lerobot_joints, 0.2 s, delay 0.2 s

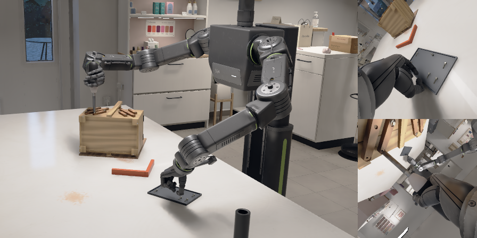R joints 57 47 -52 75 -43 58 12, 632 -171 290, 78 60 -15, -62 77 -15, 0, tips 13 39 102, 17 47 104, 4 28 97, -11 39 103, -24 40 91. L joints 58 53 -83 62 -57 60 86, 510 323 25, 0 0 -100, -11 99 0, 3, tips 14 -28 90, 15 -51 92, 5 -37 62, -9 -34 55, -18 -33 50. Torso joints 740. Base. Camera 1152 1484 622, -47 -84 -26, -88 48 4
{"right_j1.pos": 56.6, "right_j2.pos": 47.1, "right_j3.pos": -51.8, "right_j4.pos": 74.8, "right_j5.pos": -42.5, "right_j6.pos": 58.2, "right_j7.pos": 12.2, "right_grip.pos": 0, "right_thumb_x.pos": 13.0, "right_thumb_y.pos": 38.9, "right_thumb_z.pos": 101.9, "right_index_x.pos": 17.0, "right_index_y.pos": 47.2, "right_index_z.pos": 104.2, "right_middle_x.pos": 4.4, "right_middle_y.pos": 28.1, "right_middle_z.pos": 97.2, "right_ring_x.pos": -10.5, "right_ring_y.pos": 39.1, "right_ring_z.pos": 102.6, "right_little_x.pos": -23.8, "right_little_y.pos": 39.5, "right_little_z.pos": 91.1, "left_j1.pos": 57.8, "left_j2.pos": 53.1, "left_j3.pos": -83.0, "left_j4.pos": 62.3, "left_j5.pos": -56.7, "left_j6.pos": 60.2, "left_j7.pos": 85.9, "left_grip.pos": 4, "left_thumb_x.pos": 14.1, "left_thumb_y.pos": -27.9, "left_thumb_z.pos": 90.4, "left_index_x.pos": 14.9, "left_index_y.pos": -51.3, "left_index_z.pos": 91.9, "left_middle_x.pos": 5.4, "left_middle_y.pos": -36.7, "left_middle_z.pos": 62.0, "left_ring_x.pos": -8.7, "left_ring_y.pos": -33.6, "left_ring_z.pos": 55.4, "left_little_x.pos": -17.7, "left_little_y.pos": -32.7, "left_little_z.pos": 50.1, "t1.pos": 740.5, "forward.pos": 0.0, "left.pos": 0.0, "turn_left.pos": 0.0}

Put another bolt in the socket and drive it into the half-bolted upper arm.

{"right_j1.pos": 57.2, "right_j2.pos": 47.0, "right_j3.pos": -52.0, "right_j4.pos": 74.6, "right_j5.pos": -42.7, "right_j6.pos": 58.4, "right_j7.pos": 12.8, "right_grip.pos": 0, "right_thumb_x.pos": 10.3, "right_thumb_y.pos": 50.5, "right_thumb_z.pos": 97.2, "right_index_x.pos": 16.6, "right_index_y.pos": 37.8, "right_index_z.pos": 101.0, "right_middle_x.pos": 4.4, "right_middle_y.pos": 28.1, "right_middle_z.pos": 98.2, "right_ring_x.pos": -10.5, "right_ring_y.pos": 39.0, "right_ring_z.pos": 102.6, "right_little_x.pos": -22.4, "right_little_y.pos": 38.3, "right_little_z.pos": 90.6, "left_j1.pos": 57.7, "left_j2.pos": 53.1, "left_j3.pos": -83.0, "left_j4.pos": 62.4, "left_j5.pos": -56.7, "left_j6.pos": 60.2, "left_j7.pos": 86.0, "left_grip.pos": 4, "left_thumb_x.pos": 14.2, "left_thumb_y.pos": -28.0, "left_thumb_z.pos": 90.4, "left_index_x.pos": 14.7, "left_index_y.pos": -51.5, "left_index_z.pos": 91.8, "left_middle_x.pos": 5.3, "left_middle_y.pos": -36.8, "left_middle_z.pos": 62.2, "left_ring_x.pos": -8.8, "left_ring_y.pos": -33.6, "left_ring_z.pos": 55.3, "left_little_x.pos": -17.4, "left_little_y.pos": -32.6, "left_little_z.pos": 50.2, "t1.pos": 740.4, "forward.pos": 0.0, "left.pos": -0.2, "turn_left.pos": 0.0}
